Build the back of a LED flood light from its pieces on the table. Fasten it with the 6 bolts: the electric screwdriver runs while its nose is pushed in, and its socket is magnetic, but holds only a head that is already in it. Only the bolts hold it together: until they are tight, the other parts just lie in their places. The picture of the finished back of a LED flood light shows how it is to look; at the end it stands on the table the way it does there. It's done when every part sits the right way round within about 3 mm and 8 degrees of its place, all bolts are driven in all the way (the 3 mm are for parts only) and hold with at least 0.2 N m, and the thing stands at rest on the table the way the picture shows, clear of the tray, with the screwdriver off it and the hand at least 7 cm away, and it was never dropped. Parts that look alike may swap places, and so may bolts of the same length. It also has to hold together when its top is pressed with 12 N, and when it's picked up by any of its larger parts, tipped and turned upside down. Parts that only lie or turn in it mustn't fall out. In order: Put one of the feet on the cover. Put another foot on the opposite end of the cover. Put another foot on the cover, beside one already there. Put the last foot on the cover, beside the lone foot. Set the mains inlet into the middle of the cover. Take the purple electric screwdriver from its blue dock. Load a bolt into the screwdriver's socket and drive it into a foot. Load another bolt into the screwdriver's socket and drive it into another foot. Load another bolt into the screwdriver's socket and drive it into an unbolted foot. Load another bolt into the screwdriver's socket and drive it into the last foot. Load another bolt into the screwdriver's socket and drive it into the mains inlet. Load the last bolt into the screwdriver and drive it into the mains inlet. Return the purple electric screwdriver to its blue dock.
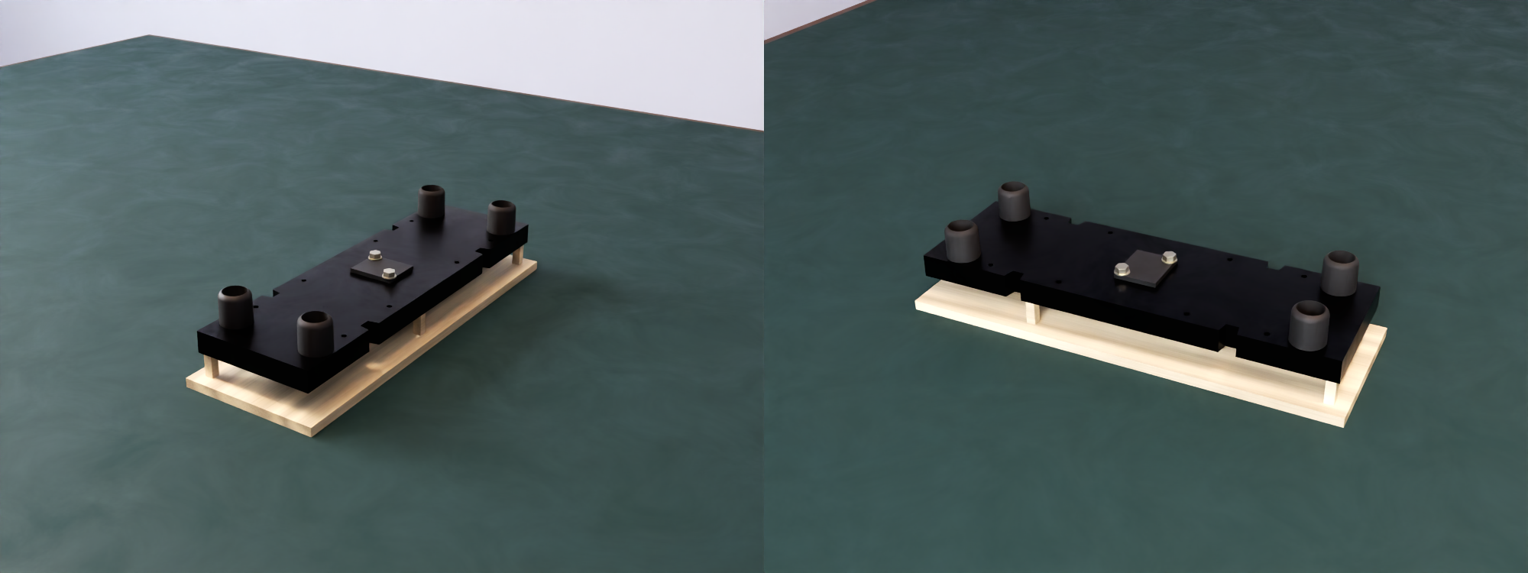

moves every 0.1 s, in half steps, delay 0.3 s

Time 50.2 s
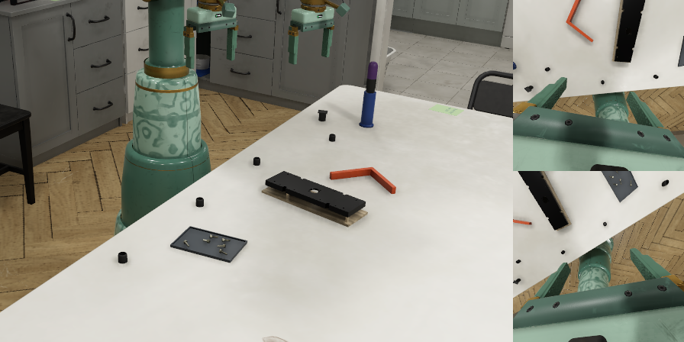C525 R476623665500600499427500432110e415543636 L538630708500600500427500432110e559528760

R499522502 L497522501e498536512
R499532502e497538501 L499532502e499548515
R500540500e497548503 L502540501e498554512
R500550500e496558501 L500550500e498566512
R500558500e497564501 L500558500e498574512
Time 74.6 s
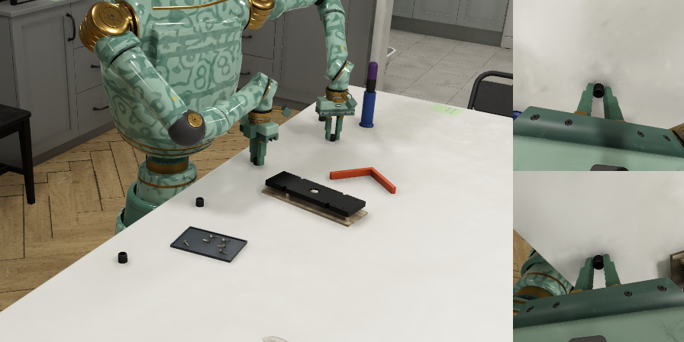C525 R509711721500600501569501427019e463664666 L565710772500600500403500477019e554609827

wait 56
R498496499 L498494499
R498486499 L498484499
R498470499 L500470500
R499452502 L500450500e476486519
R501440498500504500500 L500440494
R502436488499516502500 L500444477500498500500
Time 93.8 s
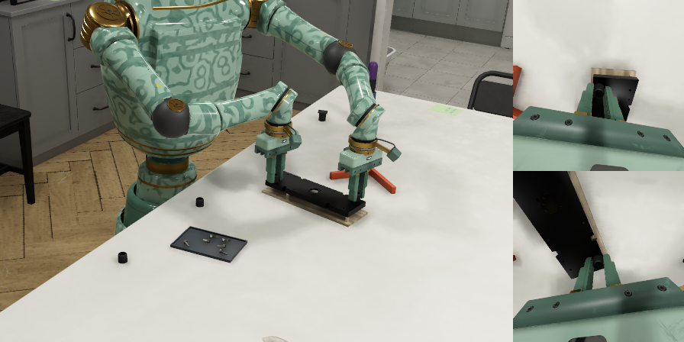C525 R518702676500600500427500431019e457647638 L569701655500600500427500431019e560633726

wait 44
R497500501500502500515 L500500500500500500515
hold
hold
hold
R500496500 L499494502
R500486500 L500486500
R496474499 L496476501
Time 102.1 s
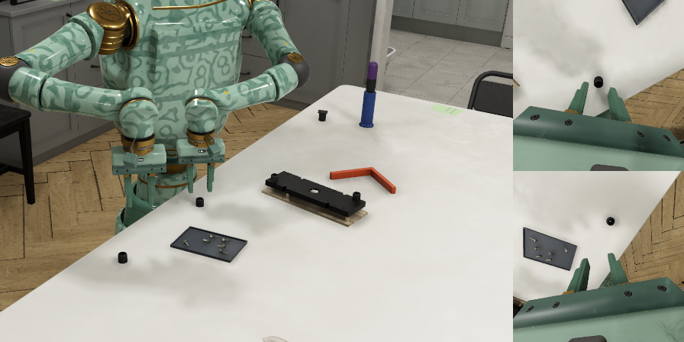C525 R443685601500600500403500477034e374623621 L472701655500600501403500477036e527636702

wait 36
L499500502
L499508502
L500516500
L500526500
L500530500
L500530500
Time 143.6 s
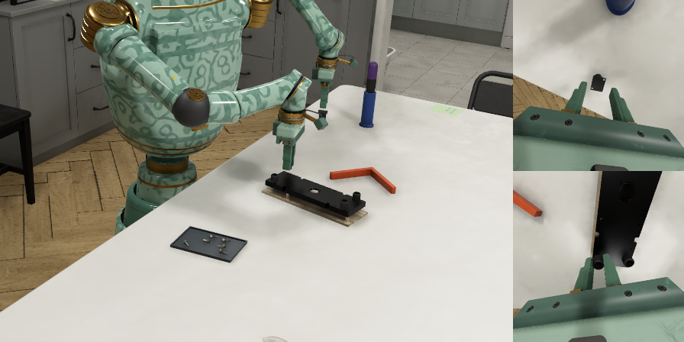C525 R527699687500600500471500404019e468644648 L561699815500600500485500401042e515596846

R498508499 L499512502
R500504500 L500506500
hold
hold
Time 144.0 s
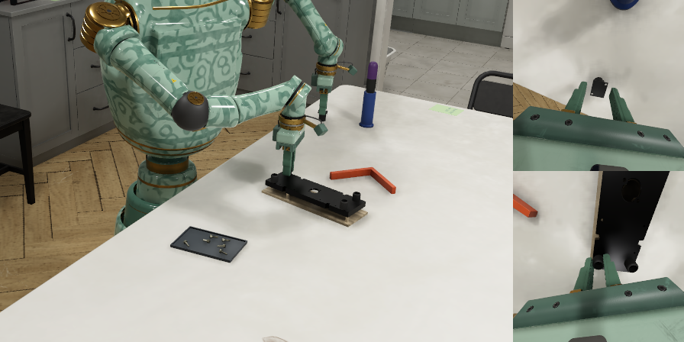C525 R527702687501600500471500404019e467646649 L561704815500600500485500401042e518599846

L500500500500500500460
L500500500500500500460
L500498500500500500472
hold
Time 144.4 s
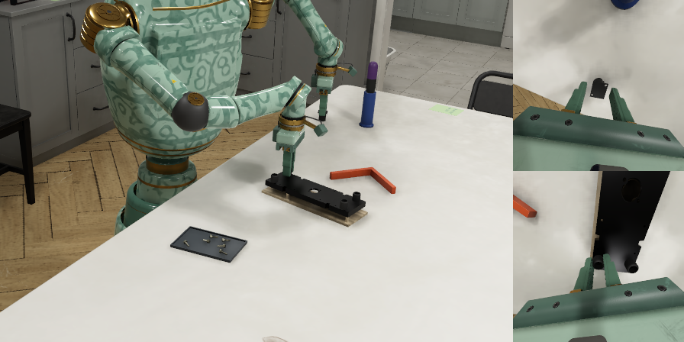C525 R527702687501600500471500404019e467647649 L561705815500600500485500401041e518600846

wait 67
R500500500500500500515
hold
hold
hold
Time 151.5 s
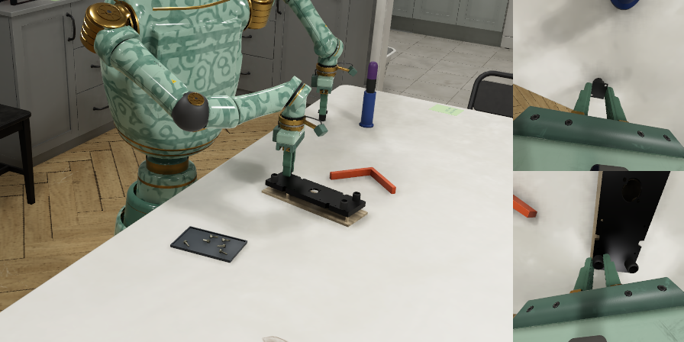C525 R527702687501600500471500404019e467647649 L561705815500600500485500401025e518600846

R499494502 L500496500
R499484502 L500486500
R499474496 L498470499
R498466480500500500503 L498450499e476474502
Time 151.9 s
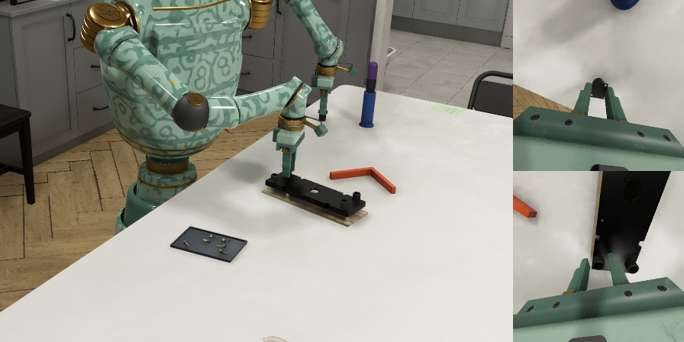C525 R528702687501600500471500404034e467647649 L561705815500600500485500401025e518600846

R498466461500502500493 L499438491500502500500
R500476439499504497500 L502442475500508500500
R500492420499504497487e472500465 L504458457500518500500e508486494
R497500408498504499500 L506476434500526500500
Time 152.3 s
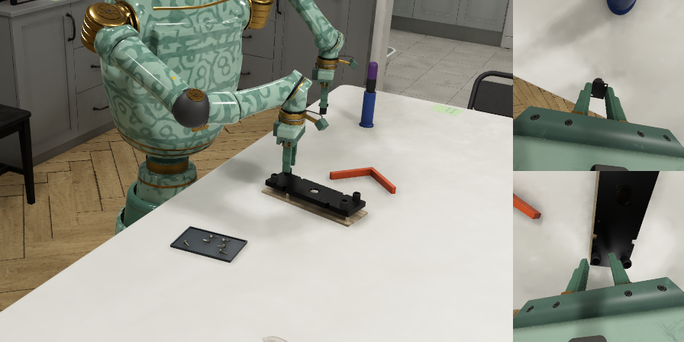C525 R528697684501600500471500404037e468644647 L561697815500600500485500401025e515596846

R494504407498506499495 L507490418500532500500
R489504408499506497500 L508496410500534500500e567518485
R487504409499504497500 L508496408499536502500
R482504409499504497500 L508494408500536500500
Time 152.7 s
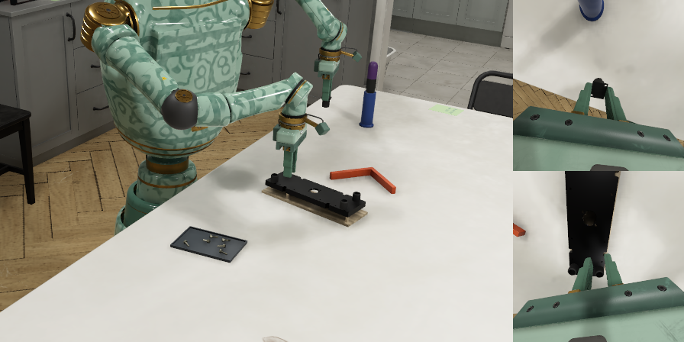C525 R527695670502600499469500405022e462642640 L562690807500600500474500403025e516593845

R478504408499506497500 L506496407500536500500e573530472
R473504411499506497500 L504494408498536499500
R469504411499504497503 L504494408498536499500
R464502414499504497500 L503494410500536500500
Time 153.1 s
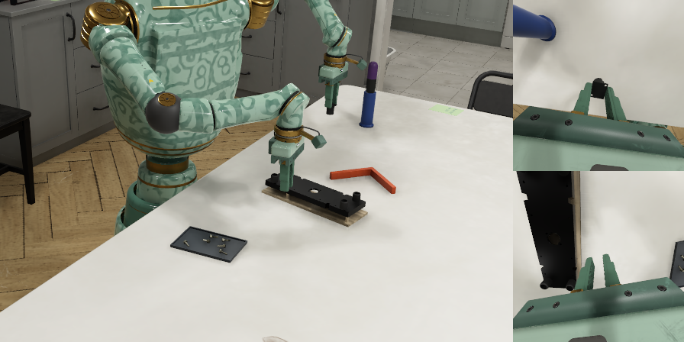C525 R524696649504600498465500406017e455642633 L564689785500600501448501415025e531596841

R459504416498506499495 L501496410500536500500
R456504417498506499500 L499496409500534500500
R451504420499504497500 L497496408498536499500
R446504422499504497500 L497496410498536499500
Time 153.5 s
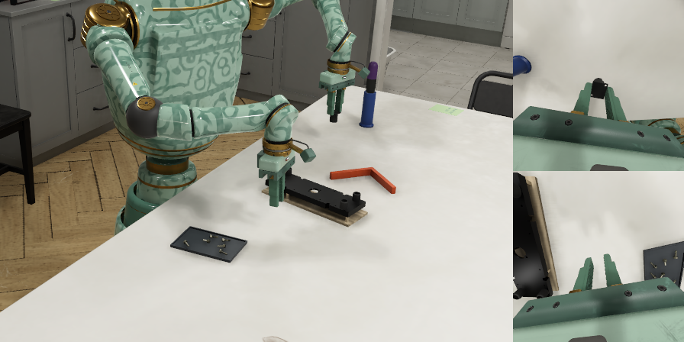C525 R517697630505600498462500408020e445643626 L564688766500600500427500432025e546603833

R443502426499506497500 L495494410500536500500
R440504429 L492494411500534500500e554534417
R438504433499504497500 L491496408500534500500
R439506437499504497500 L489494409498536499500
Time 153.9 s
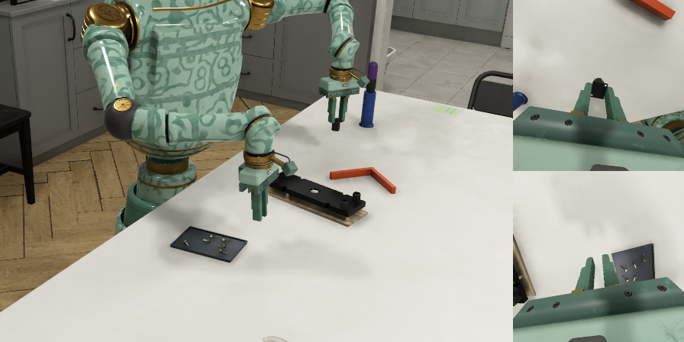C525 R507698614507600497458500409015e434643621 L564687748500600500412500452025e560612820

R446514448499506497500 L486496411498536499500
R462524464 L486494411498536499500
R477530480 L484494410500536500500
R490528492 L482494411500536500500
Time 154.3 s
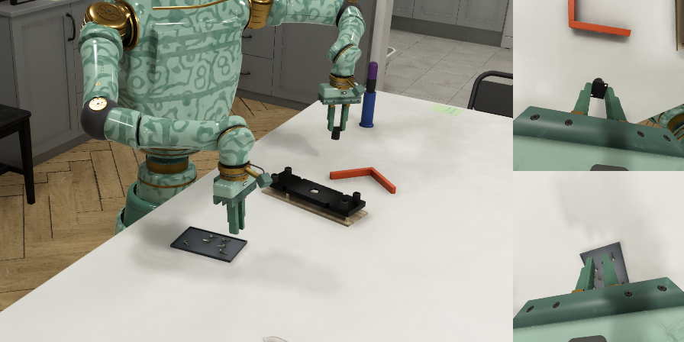C525 R495699600508600496455500410015e422642618 L562686729500600500403500477025e571619802

R496520499 L480494411498536499500
L477494412498534499500
L477494412498534499500
L475494411498536499500
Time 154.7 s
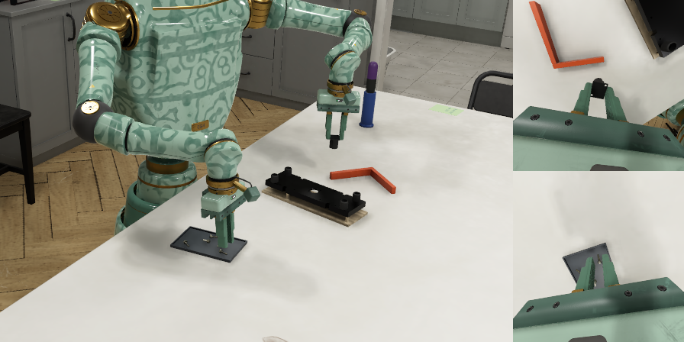C525 R491705596509600496454500411015e417644619 L558685710500600501400500503025e576624782

L473494413498536499500
L470494414498536499500
L470494414498536499500
L468494415498534499500
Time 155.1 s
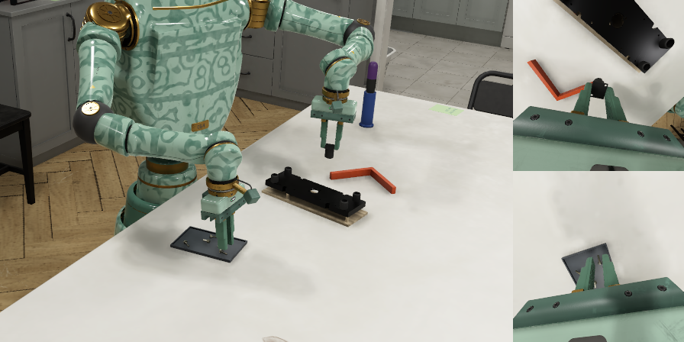C525 R490706596509600496454500411015e418644619 L553684691500600500404500528025e576626763

L470498422498532499500
L474508438498526499500
L482520460498518499500
L490528480498510499500
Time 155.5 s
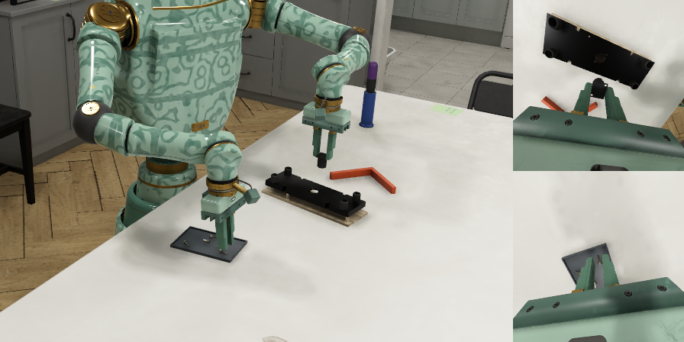C525 R491706596509600495454500411015e418644619 L547683674500600500414500551025e571628744

L496526494
L500518500
L499510502
hold
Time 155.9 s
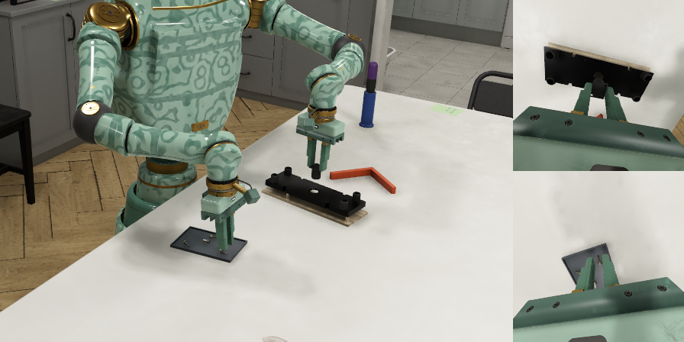C525 R491706596509600495454500411015e418644619 L544687666500600500421500561025e566631735

hold
hold
hold
hold
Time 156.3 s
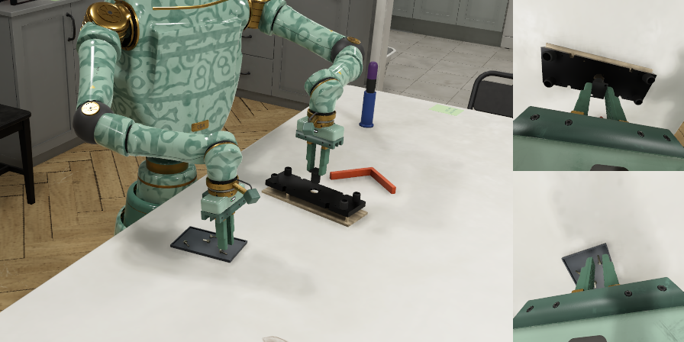C525 R490706596509600496454500411015e418644619 L544689666500600500421500561025e566632735

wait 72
L500502500501500503500
L500506500500500506500
L499512502496500511500
L501518503494500517500
L501520503495500515500
L501518503498502512500
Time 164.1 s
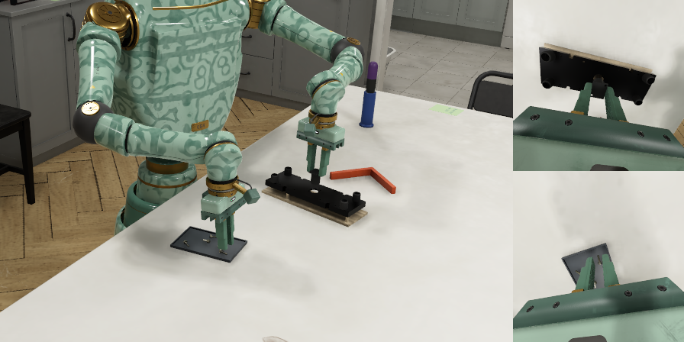C525 R490706596509600496454500411015e418644619 L544690666497600500421498561025e566633735

L499514502498502506500
L499508502
L500504500
L500500500
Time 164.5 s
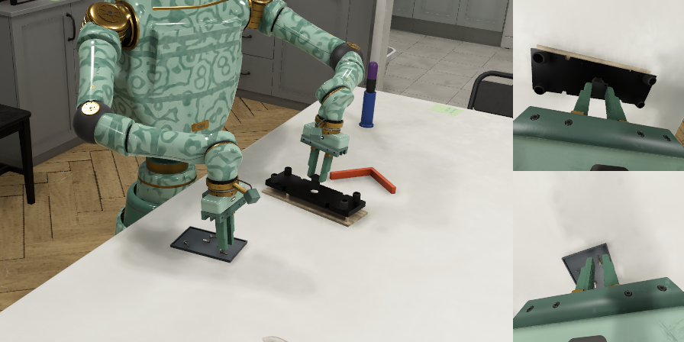C525 R491706596509600496454500411015e418644619 L544694666487599497422492562025e566637739

hold
hold
hold
hold
L499500502
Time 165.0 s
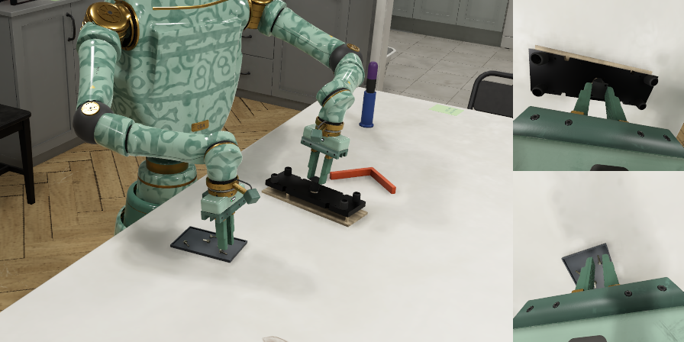C525 R491706596509600496454500411015e418644619 L544695666487599497422492562025e566638739

L499502502
L499504502
hold
L500502500
L502502501
hold
L501502503501500498500
L499500502502498494500
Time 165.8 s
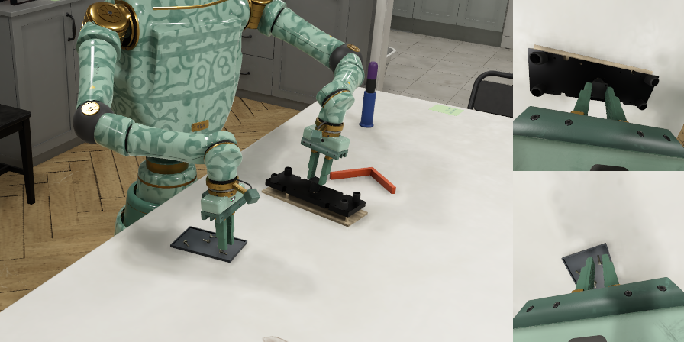C525 R490706596509600496454500411015e418644619 L544696666487599497422492562025e566638739

L497500501504500489500
L497500501505500487500
L497500501505500487500
L497502501502500488500
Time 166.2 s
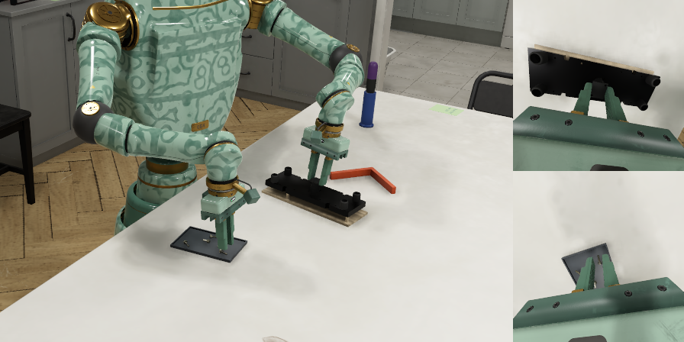C525 R490706596509600496454500411015e418644619 L544696666488599497421493561025e566638739

L497502501501500490500
L497502501
hold
hold
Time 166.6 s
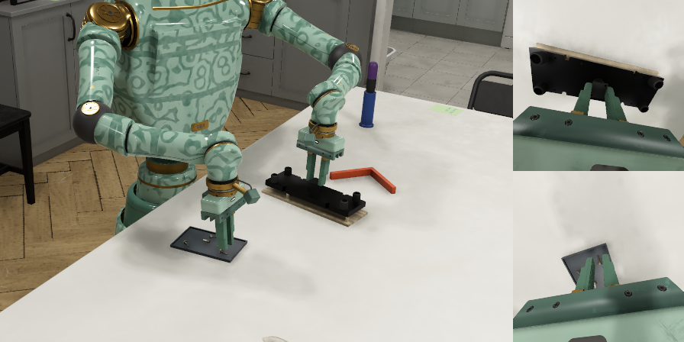C525 R490706596509600496454500411015e418644619 L544697666498600499421499561025e565637736

hold
hold
hold
Le501490496
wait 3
